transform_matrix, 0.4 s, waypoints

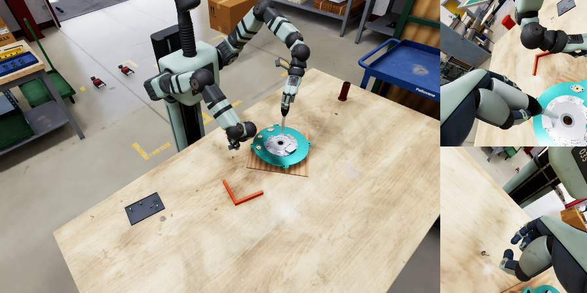R 424 -79 68, 0 0 -100, -98 19 0, 5, tips 14 27 91, 15 52 91, 5 37 62, -9 34 56. L 550 106 282, -1 -5 -100, -47 88 -4, 27, tips 12 -19 104, 20 -59 106, 6 -59 106, -8 -36 47. Base. Camera 1077 -656 983, -55 42 -72, 66 75 -7
right matrix: -0.193 -0.981 -0.003 0.424 -0.981 0.193 0.000 -0.079 0.001 0.003 -1.000 0.068; gripper: 0.005; thumb: 0.014 0.027 0.091; index: 0.015 0.052 0.091; middle: 0.005 0.037 0.062; ring: -0.009 0.034 0.056
left matrix: -0.884 -0.466 -0.013 0.550 -0.465 0.884 -0.051 0.106 0.036 -0.039 -0.999 0.282; gripper: 0.027; thumb: 0.012 -0.019 0.104; index: 0.020 -0.059 0.106; middle: 0.006 -0.059 0.106; ring: -0.008 -0.036 0.047
base: 0.000 0.000 0.000

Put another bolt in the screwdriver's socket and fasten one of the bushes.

right matrix: -0.193 -0.981 -0.003 0.424 -0.981 0.193 -0.001 -0.080 0.001 0.003 -1.000 0.056; gripper: 0.004
left matrix: -0.885 -0.466 -0.013 0.550 -0.465 0.884 -0.051 0.106 0.035 -0.039 -0.999 0.283; gripper: 0.012; thumb: 0.015 -0.049 0.093; index: 0.017 -0.041 0.100; middle: 0.005 -0.045 0.100
